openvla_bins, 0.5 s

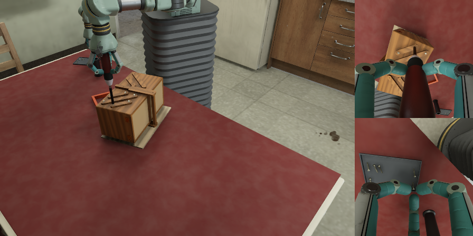R -515 -419 1792, 1 79 61, 84 32 -43, 11, tips 0 -14 133, 12 7 133, -12 7 133. L -253 -169 1059, 1 80 60, -85 32 -41, 26, tips 0 23 132, 18 -9 132, -17 -8 132. Base. Camera 835, -1 -79 -61

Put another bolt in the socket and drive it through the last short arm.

128 128 128 128 128 128 20 128 128 128 128 128 128 128 128 128 128 129 126 128 128 128 20 128 128 128 127 128 128 128 128 128 128 128 128
